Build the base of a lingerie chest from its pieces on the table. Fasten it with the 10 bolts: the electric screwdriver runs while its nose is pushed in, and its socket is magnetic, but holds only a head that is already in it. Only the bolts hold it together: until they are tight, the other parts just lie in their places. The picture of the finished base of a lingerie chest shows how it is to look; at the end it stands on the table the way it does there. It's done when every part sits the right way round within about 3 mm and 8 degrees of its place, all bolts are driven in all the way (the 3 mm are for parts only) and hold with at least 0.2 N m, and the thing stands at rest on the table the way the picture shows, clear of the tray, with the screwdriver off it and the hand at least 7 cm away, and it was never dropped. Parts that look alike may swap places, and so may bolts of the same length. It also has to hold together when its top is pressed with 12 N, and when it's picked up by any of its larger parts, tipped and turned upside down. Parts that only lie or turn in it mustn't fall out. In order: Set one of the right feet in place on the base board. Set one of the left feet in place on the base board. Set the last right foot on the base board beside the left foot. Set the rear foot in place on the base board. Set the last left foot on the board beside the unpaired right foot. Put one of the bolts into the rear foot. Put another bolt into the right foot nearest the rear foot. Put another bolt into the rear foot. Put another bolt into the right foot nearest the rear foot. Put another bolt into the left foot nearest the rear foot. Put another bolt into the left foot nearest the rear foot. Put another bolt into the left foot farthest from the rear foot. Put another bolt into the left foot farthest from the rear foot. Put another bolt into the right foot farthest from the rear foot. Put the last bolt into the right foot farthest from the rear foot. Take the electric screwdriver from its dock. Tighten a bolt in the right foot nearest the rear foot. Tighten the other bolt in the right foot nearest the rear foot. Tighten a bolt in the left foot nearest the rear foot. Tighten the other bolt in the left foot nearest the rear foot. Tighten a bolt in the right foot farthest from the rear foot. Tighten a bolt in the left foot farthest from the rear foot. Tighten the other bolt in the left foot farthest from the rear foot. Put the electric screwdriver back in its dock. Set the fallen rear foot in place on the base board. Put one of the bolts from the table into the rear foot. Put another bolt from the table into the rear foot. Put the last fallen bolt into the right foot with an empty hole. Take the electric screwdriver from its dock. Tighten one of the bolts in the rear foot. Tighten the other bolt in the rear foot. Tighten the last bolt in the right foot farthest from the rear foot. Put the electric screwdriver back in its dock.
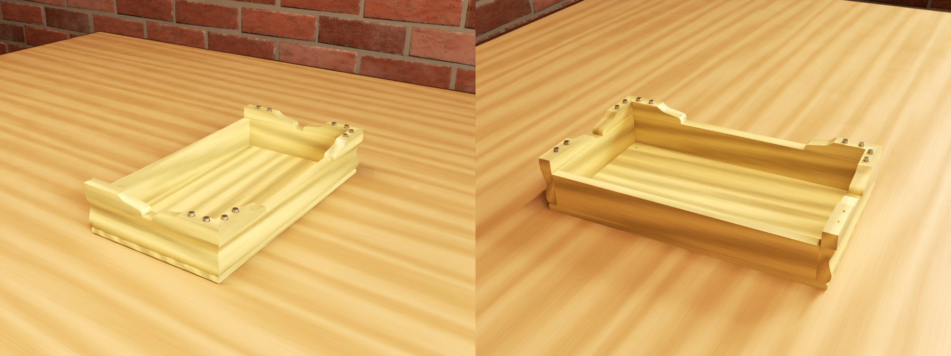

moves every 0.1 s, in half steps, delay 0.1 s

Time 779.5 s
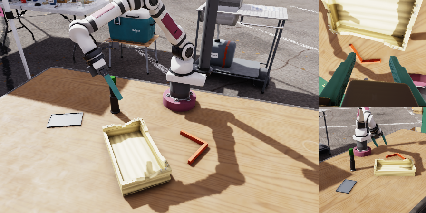C534 R466612435545588485467532589058

R452488601498470529500
R460492605500468530500
R465494607502468529500
R472500609502468529500
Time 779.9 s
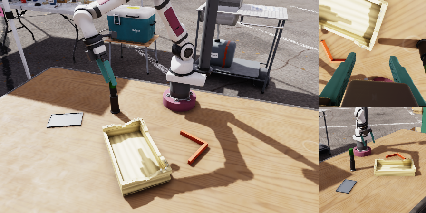C534 R456609455529595490444525579058

R479504608504468526500
R486512604505470526500
R490520598507470525500
R495526577508476521500
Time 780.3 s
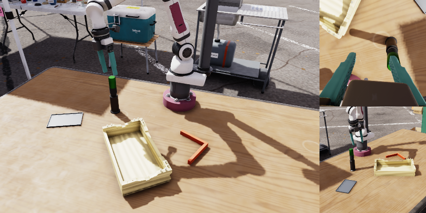C534 R452610477512599495424512564058

R498530556506482515500
R498528535505488509500
R498520518
R500512506503498501500
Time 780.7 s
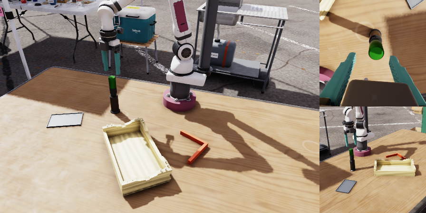C534 R451616489501600499416501554058

hold
hold
hold
hold
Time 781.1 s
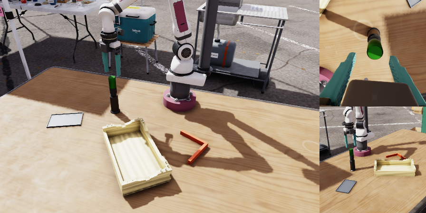C534 R451617490500600500415500553058

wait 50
R498502501
R498512501
R498524501
R497538499
R496550500500500500488
